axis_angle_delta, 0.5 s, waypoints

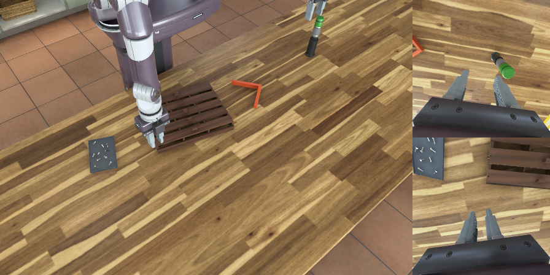R 370 -270 150, 0 0 -100, 0 100 0, 22. L 271 590 241, 0 0 -100, 1 100 0, 56. Base. Camera 1016 -581 1022, -49 40 -77, 62 79 1

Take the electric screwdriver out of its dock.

right position: 0.0 0.0 0.0
left position: 0.0 6.6 -0.5; rotation: 0.79 -0.05 0.61 0.4
base: 0.0 0.0 0.0
